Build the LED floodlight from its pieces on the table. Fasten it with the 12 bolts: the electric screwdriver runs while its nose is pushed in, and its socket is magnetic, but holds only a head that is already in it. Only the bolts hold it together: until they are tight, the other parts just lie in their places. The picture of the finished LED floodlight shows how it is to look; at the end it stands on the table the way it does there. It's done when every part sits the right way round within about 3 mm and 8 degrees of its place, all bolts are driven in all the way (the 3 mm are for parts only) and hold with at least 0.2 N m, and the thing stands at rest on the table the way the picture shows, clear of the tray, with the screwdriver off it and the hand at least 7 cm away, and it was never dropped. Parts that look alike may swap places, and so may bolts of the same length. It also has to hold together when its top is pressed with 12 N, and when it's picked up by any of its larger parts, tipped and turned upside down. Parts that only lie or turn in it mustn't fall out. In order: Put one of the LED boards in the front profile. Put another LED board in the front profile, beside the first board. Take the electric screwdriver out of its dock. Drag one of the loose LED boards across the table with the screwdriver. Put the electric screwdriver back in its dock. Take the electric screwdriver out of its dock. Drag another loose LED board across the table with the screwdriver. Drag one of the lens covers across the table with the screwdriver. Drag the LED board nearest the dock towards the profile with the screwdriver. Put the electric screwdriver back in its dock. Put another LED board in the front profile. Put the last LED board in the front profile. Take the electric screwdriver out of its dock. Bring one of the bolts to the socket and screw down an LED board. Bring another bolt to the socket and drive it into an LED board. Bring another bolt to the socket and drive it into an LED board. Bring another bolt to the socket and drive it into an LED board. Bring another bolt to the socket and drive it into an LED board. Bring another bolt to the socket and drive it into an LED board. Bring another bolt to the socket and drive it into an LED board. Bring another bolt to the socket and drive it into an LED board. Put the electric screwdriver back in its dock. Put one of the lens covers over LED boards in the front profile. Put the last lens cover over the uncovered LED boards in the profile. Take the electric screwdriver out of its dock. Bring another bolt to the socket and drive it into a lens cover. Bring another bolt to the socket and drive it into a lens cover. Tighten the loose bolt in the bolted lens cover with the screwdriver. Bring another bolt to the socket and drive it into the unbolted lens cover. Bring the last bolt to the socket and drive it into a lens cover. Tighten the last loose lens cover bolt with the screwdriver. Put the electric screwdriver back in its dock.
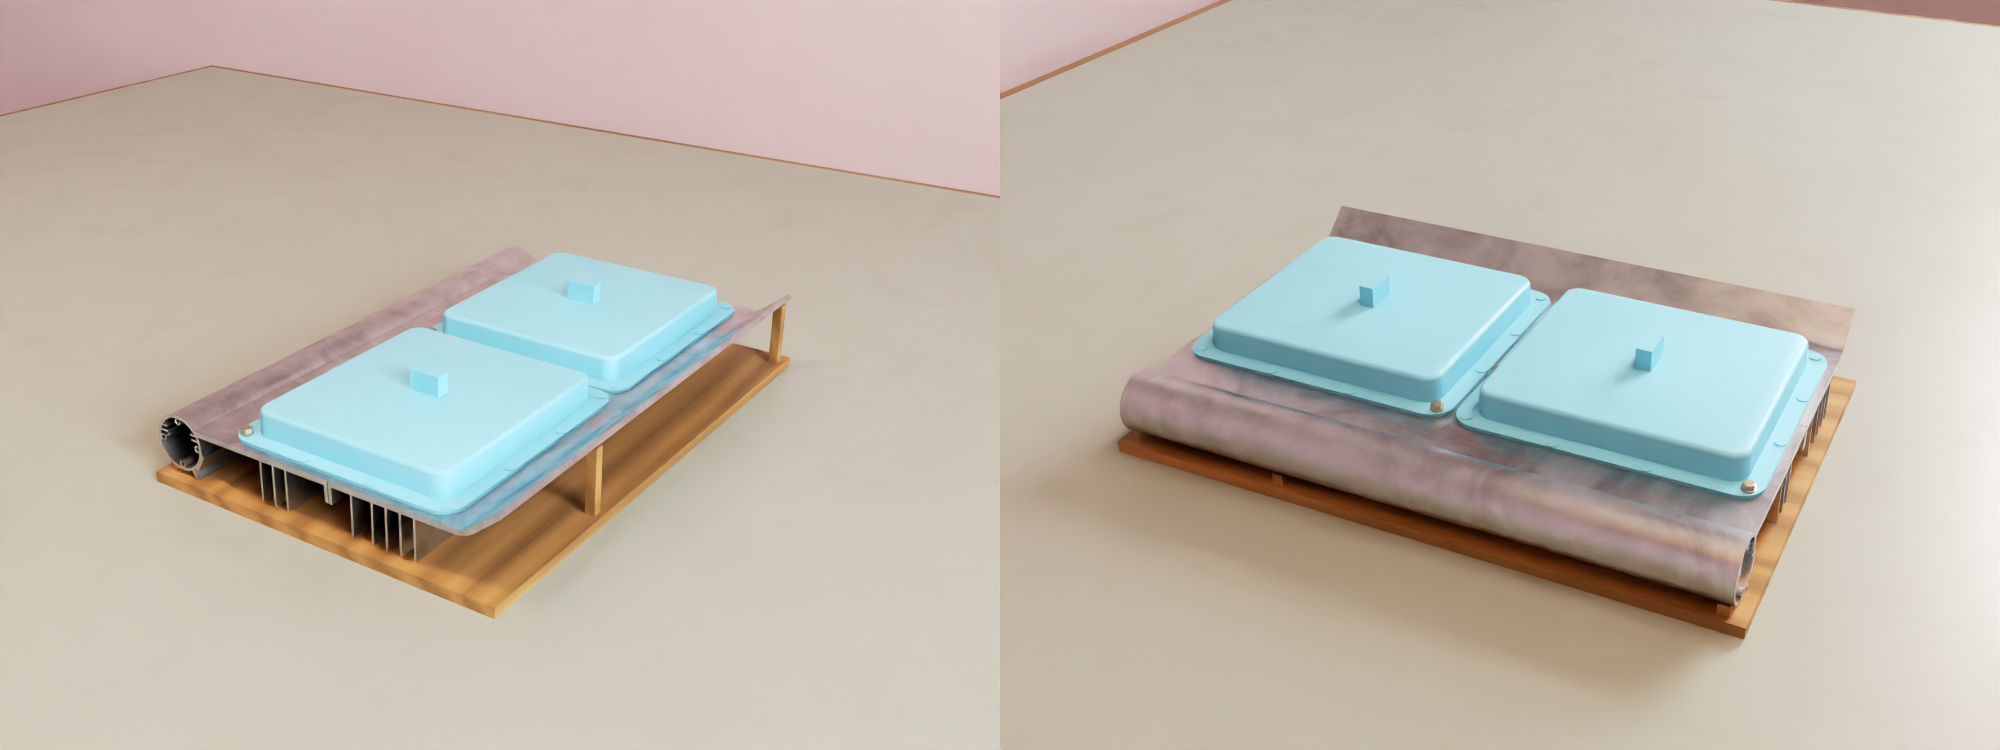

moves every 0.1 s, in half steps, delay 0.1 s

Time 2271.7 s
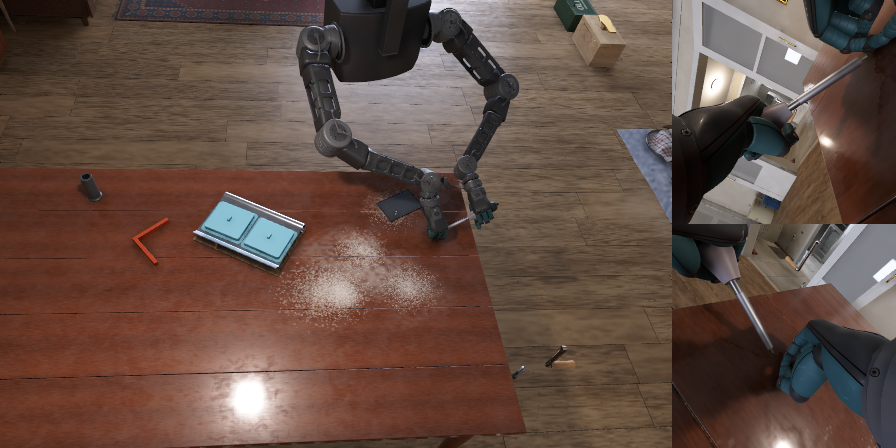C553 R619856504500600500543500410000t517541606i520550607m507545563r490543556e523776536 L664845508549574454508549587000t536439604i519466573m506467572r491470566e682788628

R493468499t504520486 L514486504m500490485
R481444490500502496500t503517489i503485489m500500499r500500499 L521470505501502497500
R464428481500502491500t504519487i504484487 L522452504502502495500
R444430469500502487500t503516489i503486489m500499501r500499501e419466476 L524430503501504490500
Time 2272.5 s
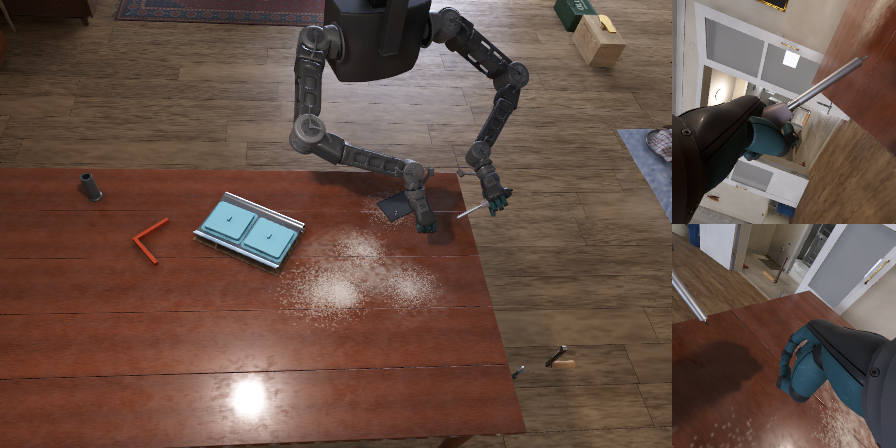C553 R603837495512599497540493409000t517541606i521551607m507545565r490541560e499768531 L672825509556568453517546587000t536439604i519466573m506467572r491470566e689778632

R405494447485504490500t500497500i499503500m500500506r500500503 L470418441505512454500
R406488453483506493500t500495500i499504500m500501502e418490517 L464424438504512452500
R410476460482506496500m500501501 L460430440507514453500r498489489e480470434
R413464461481504499500 L456434440507514453500m499490485
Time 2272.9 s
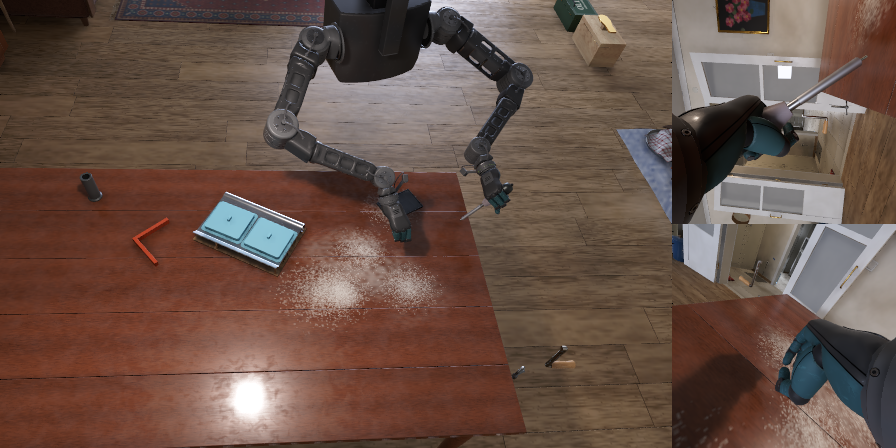C553 R583835484518597486535480409000t517536606i518558608m507543574r490541566e480767534 L667807498571549449538534586000t536439604i519466573m506467572r491470566e687772620

R414458463479504500500 L452436437506514451500
R417452468479502502500 L444444439506514451500
R420448475478502505500 L439448442506512451500r499489489e463468436
R436456478481502503500 L447460452505510459500
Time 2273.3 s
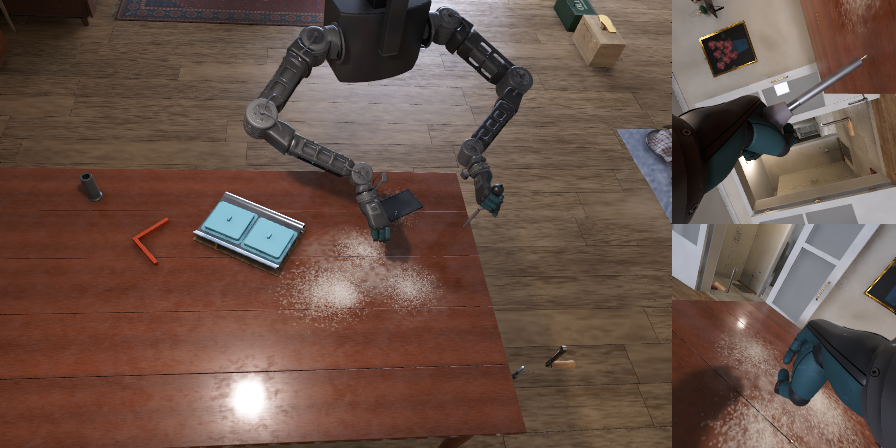C553 R564826476518594471533467412003t517534607i518560608m507543574r490541566e464762539 L657793484579523443556512582000t536439604i519466573m505467572r491470566e681766606

R454468482486502503500 L460470465504508470500m500490485
R475482491492500502500 L479484482503506485500
R492492498
L500498500r500489489
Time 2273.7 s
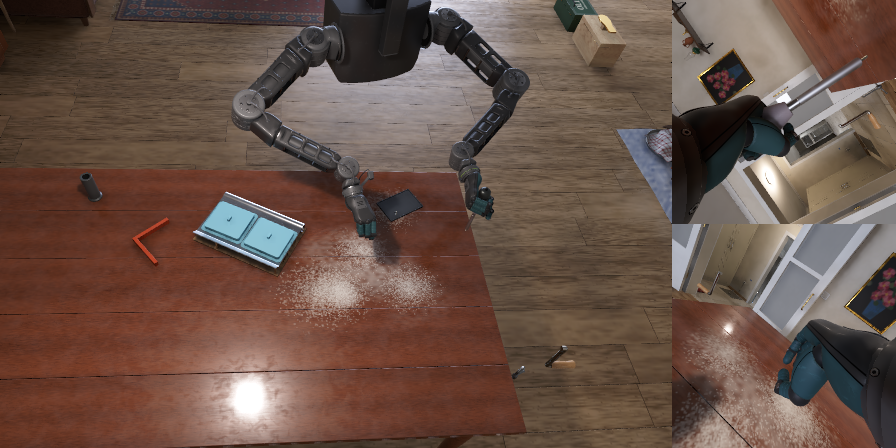C553 R553818472515591461533458416003t517534607i518560608m507543574r490541566e456759544 L648786476579506439561496579000t536439604i519466573m505467572r491470566e675762597

L500498500
hold
Lm501490485
hold
